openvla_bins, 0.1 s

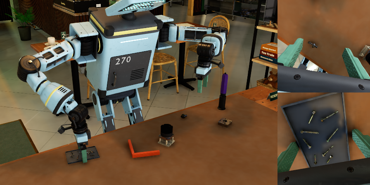R -268 287 1478, 1 91 41, -34 -38 86, 109. L 338 -27 1652, 1 92 40, -48 36 -80, 80. Camera 870, -1 -91 -40

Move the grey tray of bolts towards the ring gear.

128 125 127 128 128 128 254 128 128 128 128 128 128 187
